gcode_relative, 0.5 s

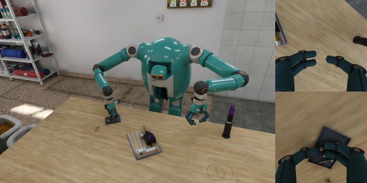R 371 -308 13, 0 0 -100, 48 88 0, 14, tips 0 -16 129, 12 15 130, -12 15 131. L 439 309 173, 0 0 -100, -50 87 0, 22, tips 0 20 129, 12 -19 131, -12 -19 131. Base. Camera 1276 358 906, -77 -37 -53, -38 92 -9

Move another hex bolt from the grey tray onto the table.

T1 G91 G1 X0.0 Y-1.0 Z-3.8 A0.0 B0.0 C0.0 S13.7
T2 G91 G1 X0.0 Y0.0 Z0.0 A0.0 B0.0 C0.0 S21.9
